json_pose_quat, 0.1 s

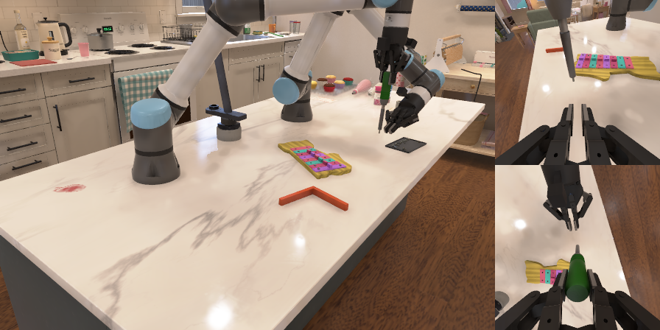R 554 146 295, -1 -1 -100, 92 -39 0, 29. L 568 222 107, -20 -84 -50, -95 28 -9, 12. Camera 980 -1115 516, -57 72 -39, 78 62 1
{"right": {"position": [0.554, 0.146, 0.295], "rotation": [0.003, 0.833, 0.553, -0.007], "gripper": 0.029}, "left": {"position": [0.568, 0.222, 0.107], "rotation": [0.373, 0.499, -0.709, 0.329], "gripper": 0.012}}

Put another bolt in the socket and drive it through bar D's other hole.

{"right": {"position": [0.534, 0.109, 0.291], "rotation": [0.003, 0.833, 0.553, -0.006], "gripper": 0.000}, "left": {"position": [0.568, 0.234, 0.105], "rotation": [0.336, 0.457, -0.763, 0.309]}}
